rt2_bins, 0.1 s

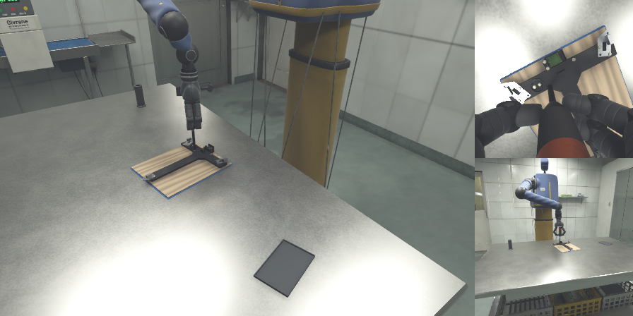R 597 87 125, 4 8 -100, 34 94 9, 20, tips 0 -23 158, 15 18 160, -15 21 160. Base. Camera 1057 1067 669, -47 -70 -54, -83 56 0

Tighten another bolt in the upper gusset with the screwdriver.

0 128 128 128 128 128 128 246 128 128 128 128 128 128 128 128 128 128 128 128
